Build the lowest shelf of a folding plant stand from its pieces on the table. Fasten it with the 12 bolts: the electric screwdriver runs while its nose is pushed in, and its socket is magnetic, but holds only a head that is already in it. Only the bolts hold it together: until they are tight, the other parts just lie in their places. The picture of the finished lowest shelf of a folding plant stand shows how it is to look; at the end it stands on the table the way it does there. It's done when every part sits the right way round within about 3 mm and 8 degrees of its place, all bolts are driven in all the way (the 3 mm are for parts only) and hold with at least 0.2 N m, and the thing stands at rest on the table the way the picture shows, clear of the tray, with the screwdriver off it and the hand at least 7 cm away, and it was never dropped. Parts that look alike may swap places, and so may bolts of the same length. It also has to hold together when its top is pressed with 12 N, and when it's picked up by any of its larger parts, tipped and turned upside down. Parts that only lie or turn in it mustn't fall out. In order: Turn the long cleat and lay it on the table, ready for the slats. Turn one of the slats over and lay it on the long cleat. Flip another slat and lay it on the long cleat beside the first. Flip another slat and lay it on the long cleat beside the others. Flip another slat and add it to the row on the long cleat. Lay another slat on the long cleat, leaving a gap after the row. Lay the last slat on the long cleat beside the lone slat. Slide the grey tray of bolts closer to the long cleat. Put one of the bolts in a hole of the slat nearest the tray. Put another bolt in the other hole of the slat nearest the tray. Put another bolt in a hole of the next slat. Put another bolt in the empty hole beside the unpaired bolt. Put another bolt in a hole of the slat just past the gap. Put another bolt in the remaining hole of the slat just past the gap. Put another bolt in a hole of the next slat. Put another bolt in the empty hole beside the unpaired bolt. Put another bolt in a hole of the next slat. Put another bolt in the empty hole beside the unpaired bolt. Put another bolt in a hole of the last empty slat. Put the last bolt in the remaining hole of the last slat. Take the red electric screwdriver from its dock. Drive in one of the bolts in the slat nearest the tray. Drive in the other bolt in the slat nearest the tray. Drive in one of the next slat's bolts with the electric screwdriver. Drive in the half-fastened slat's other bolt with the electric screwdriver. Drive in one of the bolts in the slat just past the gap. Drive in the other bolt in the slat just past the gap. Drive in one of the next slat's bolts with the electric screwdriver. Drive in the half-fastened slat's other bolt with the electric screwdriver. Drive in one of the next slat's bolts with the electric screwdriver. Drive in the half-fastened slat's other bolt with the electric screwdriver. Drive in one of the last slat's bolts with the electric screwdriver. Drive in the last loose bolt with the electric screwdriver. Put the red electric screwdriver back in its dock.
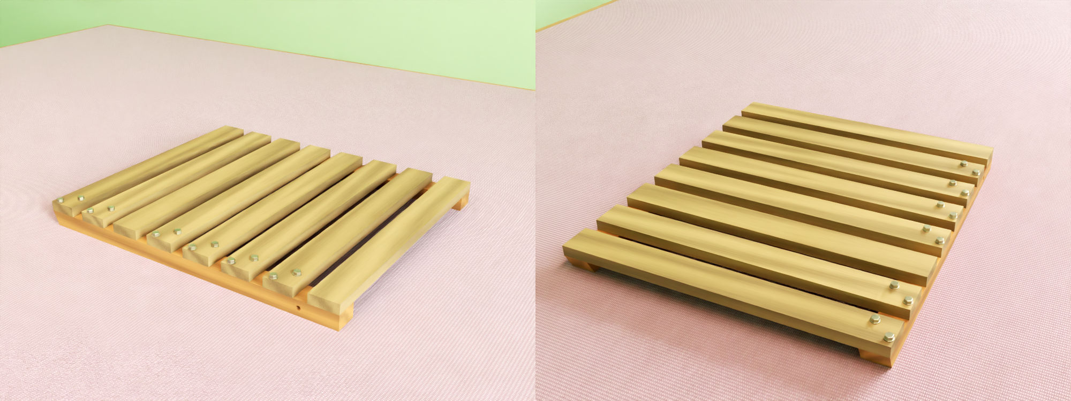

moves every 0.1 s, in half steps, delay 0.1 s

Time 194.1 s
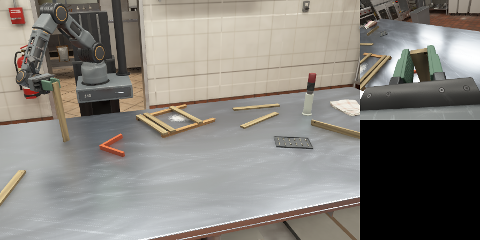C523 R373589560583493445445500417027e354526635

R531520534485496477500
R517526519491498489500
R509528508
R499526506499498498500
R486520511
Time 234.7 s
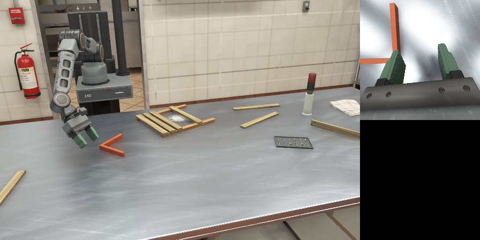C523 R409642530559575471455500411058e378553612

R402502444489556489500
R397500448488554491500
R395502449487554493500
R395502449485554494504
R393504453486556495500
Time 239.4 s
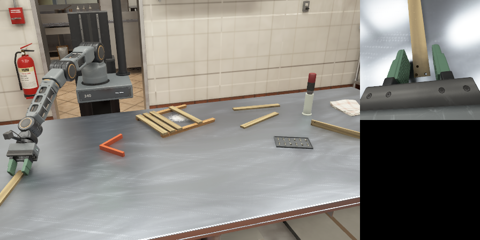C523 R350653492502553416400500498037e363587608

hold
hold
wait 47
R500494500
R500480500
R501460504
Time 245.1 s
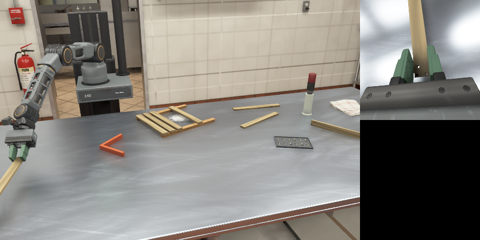C523 R349641500512554417401500485026e360567610

R494502610500450500500
R495504612502448499500
R495504612502448499500
R495502612502450499500
R496504609502450499500
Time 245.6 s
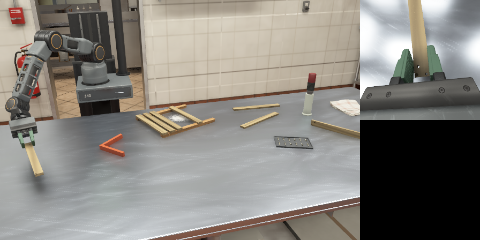C523 R348641529547554430417499444026e348553618

R496506609502450499500
R494508600502454499500
R495512582502464499500
R495520559502474499500
R497526535502484499500
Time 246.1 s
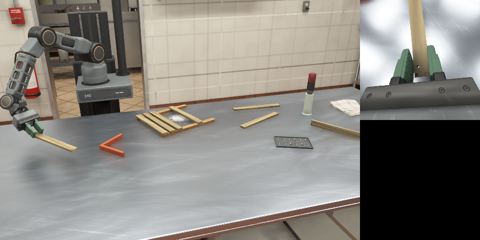C523 R346642555571554455446500416026e340550624

R496530518500492500500
R499532508
R500534503
R498530501
R500524503
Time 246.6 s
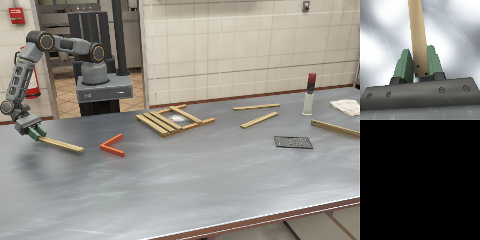C523 R346650560574554460453500412026e337556623

R501512502
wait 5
R500502500
R499504498
R499506498500500500520
hold
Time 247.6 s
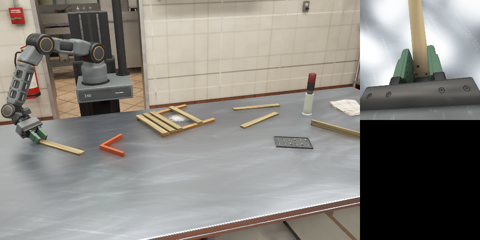C523 R346653561574554460453500412026e336558623

hold
hold
hold
hold
hold
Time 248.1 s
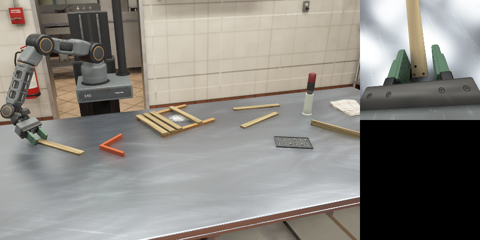C523 R345653560574553460452500412044e336559623

hold
hold
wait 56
R505494504
R505480504503500500503
R517460492504500509500
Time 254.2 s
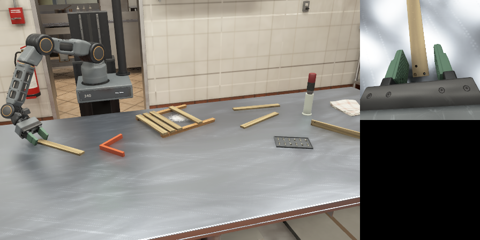C523 R346653560574554460453500412046e336558623

R532452483508500517505
R556460472515498526500
R575476463521498537504
R584490455523500543500
R584496455523500543503
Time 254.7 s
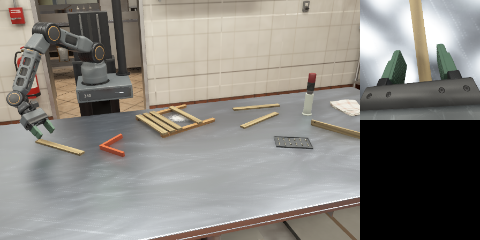C523 R357643555563571467453500412054e349544622

R582500452523500543500
R582504452523500543500
R582508452523500543500
R582512455523500543500
R575516460520502540500
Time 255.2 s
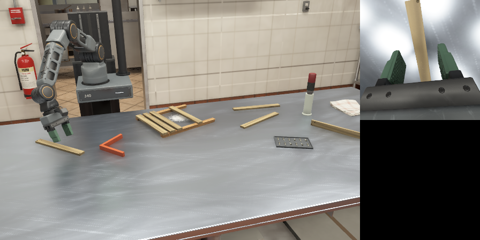C523 R379643542530594484454500411057e371544616

R564520466518502537505
R548516473513502527500
R531512484509500518500
R515504493
R506502498500500503505
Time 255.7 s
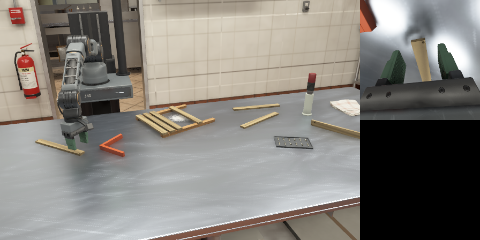C523 R395647534502600499453500412057e386560610

R500500500498500501497
R500500500500500500500
R500500500
hold
hold
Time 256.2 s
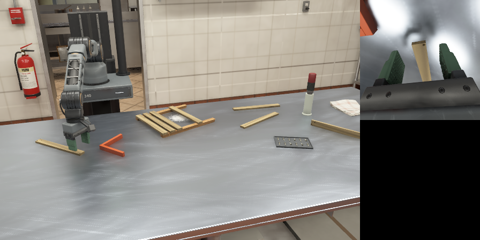C523 R396648533501600499453500412062e387561610

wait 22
R500500500500500500497
R498508501
R496520505
R495530506
R494532505
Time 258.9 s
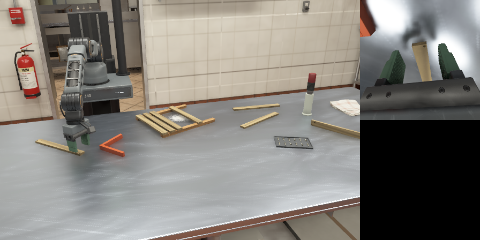C523 R395650534501600499453500412057e387562610

R494530502500502500497
R497524500
R500514500500500500497
R498506501
R500500500500500500497
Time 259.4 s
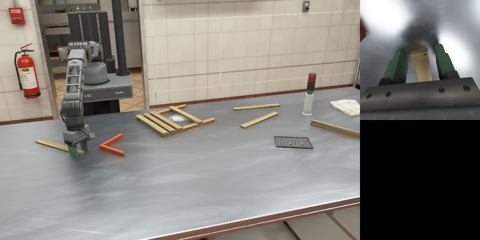C523 R394657535501600499453500412050e386566609

R500500500
R500500500500500500497
hold
R500500500500500500497
hold
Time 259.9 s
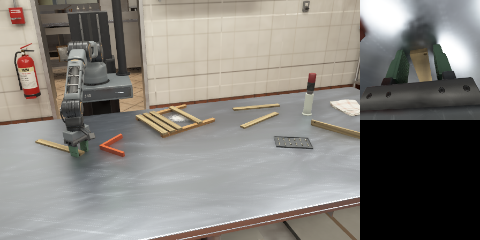C523 R394657535501600499453500412041e386566609

R500500500500500500497
hold
R500498500500500500497
hold
R500500500500500500497
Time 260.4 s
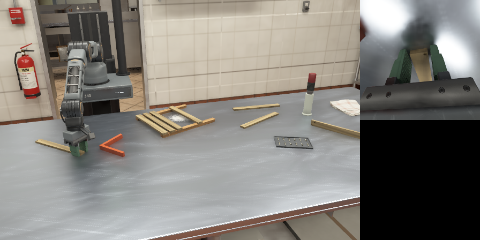C523 R394657535501600499453500412036e386566609

hold
R500500500500500500497
hold
R500500500500500500497
hold
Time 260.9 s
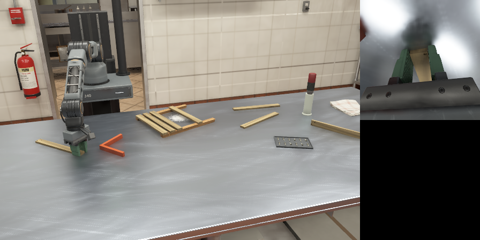C523 R394657535501600499453500412027e386566609

R500500500500500500497
hold
R500500500500500500497
R500500500500500500497
R500500500500500500497
R500500500500500500497
R500500500500500500497
R500500500500500500497
R500500500500500500497
R500500500500500500497
R500500500500500500497
R500500500500500500497
R500500500500500500497
R500500500500500500497
R500492500500500500497
R498476501500500500497
R498454501499500498500
R498430501498500497500
R499412506492500486500
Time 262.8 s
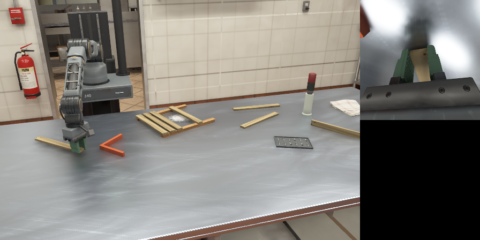C523 R394652535501600499453500412027e386562610

R500400513485500471500
R501394517480500460500
R501392517476502455500
R499392518476502453500
R496394521476500453500
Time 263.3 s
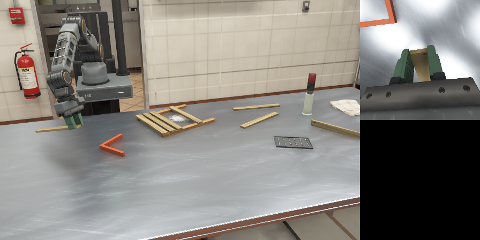C523 R394625538528595483452499412027e379537620

R493398520473500452500
R493408520472500451500
R493422520474500449500
R491436522474500449497
R489450526472502451497
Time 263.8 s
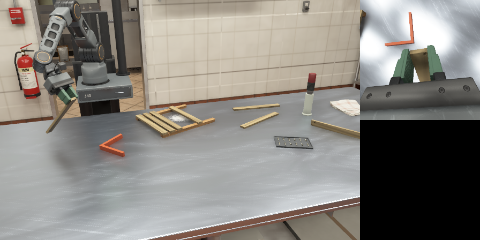C523 R392599544564568463450500413027e371522634

R486462528472502451497
R486474531472502451497
R486484534472500451500
R482492539472500451500
R480498543472502451500
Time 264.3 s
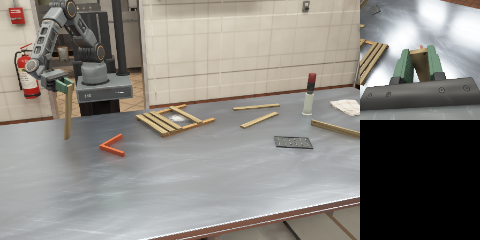C523 R389590552584523450449500414027e364521637

R475502549472502454500
R469504559472502456497
R471510555478502464500
R480520540487500477500
R490526523494500489497
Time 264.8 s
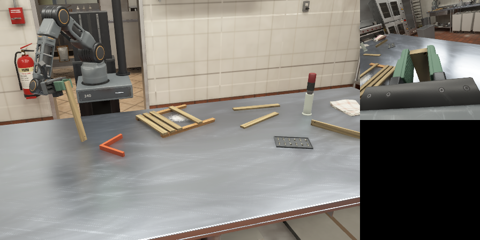C523 R382590565582476448446500416027e356529631

R494530509498498494497
R492528506500498497497
R485522509500498500497
R469524519502500503500
R452532527505500506500
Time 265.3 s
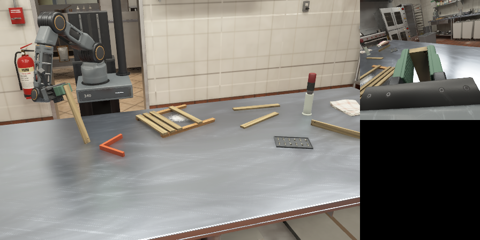C523 R379596569581469449447500415027e353535627

R443540534511500517500
R444542535520500533500
R448542535526500543500
R452544532528500546500
R456546528531500547500
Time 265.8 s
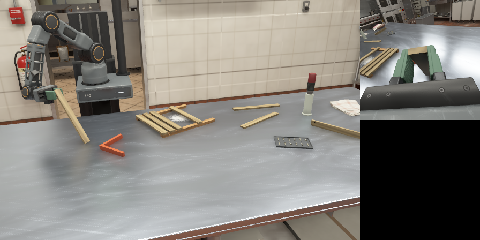C523 R365606578584493447447500415027e343533634

R459546526531500547500
R464548522529500548500
R467548520529500548500
R469548519531500547500
R471550518530500545500
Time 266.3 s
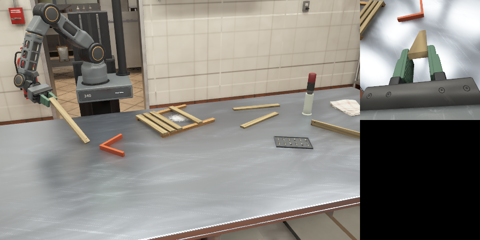C523 R354619585577542452447500415027e343525643

R472552516528500546500
R472552516529500548500
R474554515531500547500
R477558513531500547500
R480562513529500548500
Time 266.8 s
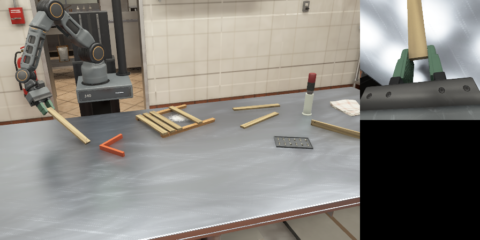C523 R346633590551580469447500415027e348522644

R484566512528500546500
R487568513530500545500
R490572510528500544500
R495562506522500536500
R497544502515500526500
